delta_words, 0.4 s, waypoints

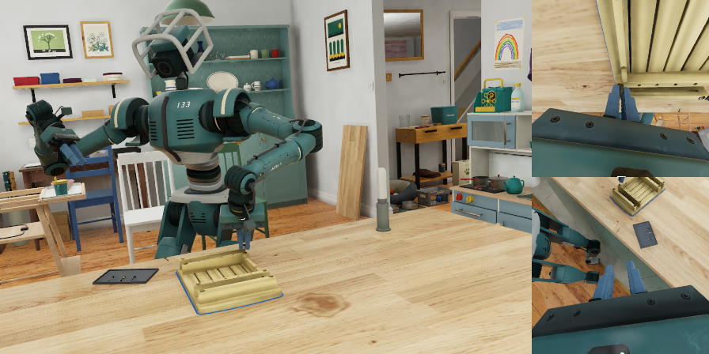R -588 144 1444, 59 77 -25, -23 -15 -96, 24. L -87 379 1222, -5 91 41, -100 -3 -4, 6. Base. Camera 447, -1 16 99, 100 8 0

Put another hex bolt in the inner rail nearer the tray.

L down 7 near 1 close 6 B500500500
